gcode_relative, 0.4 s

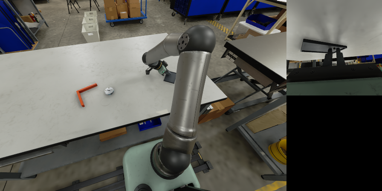R 549 -207 20, 1 -74 -67, 100 0 1, 11. Base. Camera 4 131 549, 58 -15 -80, -25 -97 0

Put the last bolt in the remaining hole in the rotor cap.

G91 G1 X0.1 Y0.0 Z-0.5 A0.0 B0.0 C0.0 S0.0
